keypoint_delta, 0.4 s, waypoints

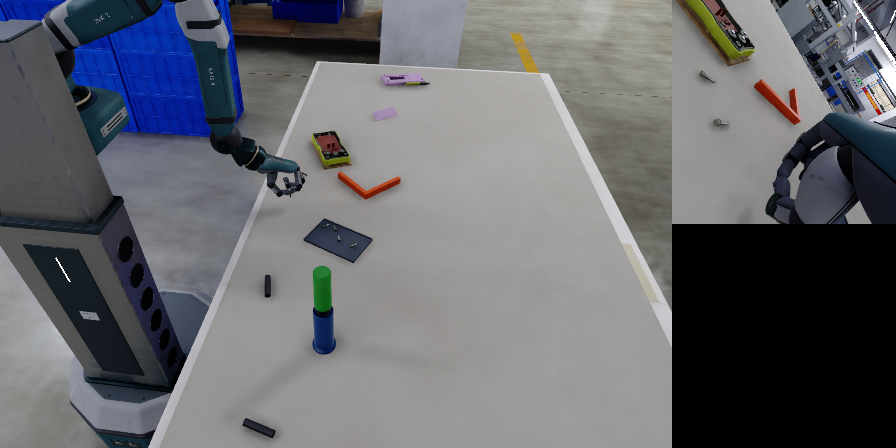R -121 754 974, 20 97 -15, 95 -16 27, 0, tips 17 37 106, 20 52 107, 6 44 65. Base. Camera 1551, 0 66 75, 100 0 0

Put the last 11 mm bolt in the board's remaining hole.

R517492483458505539469509531t500503499i500497499m500500500 B500500500
